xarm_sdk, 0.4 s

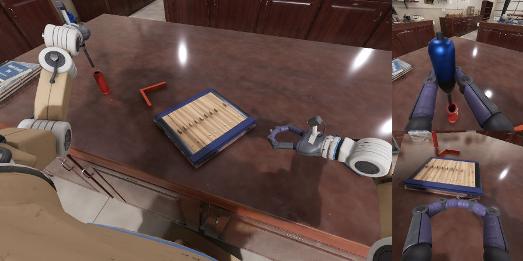R 520 -5 100, 24 88 -41, 96 -27 0, 0, tips 0 -6 130, 0 4 130. L 521 751 274, 69 69 -23, 72 -70 6, 10, tips 0 -11 149, 0 -37 157. Base. Head 28 50. Camera 96 39 538, 56 30 -77, 47 -88 0
right.set_servo_cartesian([519.9, -4.8, 100.0, -179.6, -65.9, 74.0])
right.set_gripper_position(0)
right.move_thumb(0.0, -5.6, 129.5)
right.move_index(0.0, 4.1, 129.7)
left.set_servo_cartesian([520.9, 751.4, 274.5, 166.4, -76.4, 59.1])
left.set_gripper_position(65)
left.move_thumb(0.0, -11.1, 149.0)
left.move_index(0.0, -37.3, 156.9)
base.move(0.0, 0.0, 0.0)
head.move(28.1, 50.1)

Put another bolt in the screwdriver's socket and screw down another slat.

right.move_thumb(0.0, -4.2, 129.2)
right.move_index(0.0, 1.4, 127.5)
left.set_servo_cartesian([522.3, 749.1, 264.5, 169.3, -76.2, 56.4])
left.set_gripper_position(2)
left.move_thumb(5.5, -58.6, 108.0)
left.move_index(-6.0, 24.7, 139.9)
